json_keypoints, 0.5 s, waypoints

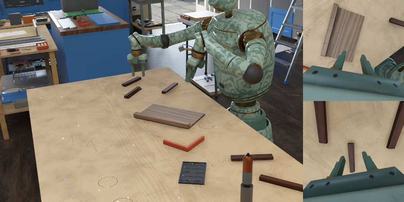R 585 -253 863, 1 2 -100, -83 56 0, 52. L 455 212 960, 22 -26 -94, -74 -67 2, 44. Base. Camera 1201 1908 1598, -28 -88 -38, -94 33 -6
{"right": {"points": [583.8, -254.6, 982.9, 614.3, -273.0, 862.8, 554.8, -232.5, 863.0]}, "left": {"points": [428.8, 243.9, 1072.4, 431.3, 190.6, 960.2, 478.9, 234.1, 959.2]}, "base": [0.0, 0.0, 0.000]}

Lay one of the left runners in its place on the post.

{"right": {"points": [610.9, -240.4, 917.6, 636.4, -265.8, 797.6, 585.3, -215.1, 797.6]}, "left": {"points": [408.0, 209.6, 1070.3, 435.0, 132.4, 976.8, 454.7, 190.4, 956.8]}, "base": [0.0, -0.2, 0.000]}
